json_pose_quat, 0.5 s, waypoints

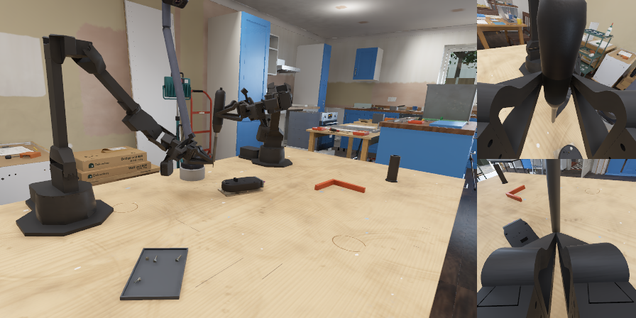R 212 -104 122, 77 49 -41, 53 -85 -3, 0. L 241 -96 275, -66 -71 -24, -75 66 8, 32. Camera 836 -689 337, -64 74 -23, 75 66 4
{"right": {"position": [0.212, -0.104, 0.122], "rotation": [0.161, -0.811, -0.221, -0.518], "gripper": 0.000}, "left": {"position": [0.241, -0.096, 0.275], "rotation": [0.574, 0.345, -0.708, 0.224], "gripper": 0.032}}

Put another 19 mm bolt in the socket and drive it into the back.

{"right": {"position": [0.213, -0.106, 0.122], "rotation": [0.202, -0.791, -0.279, -0.506]}, "left": {"position": [0.232, -0.099, 0.276], "rotation": [0.569, 0.285, -0.749, 0.186], "gripper": 0.022}}
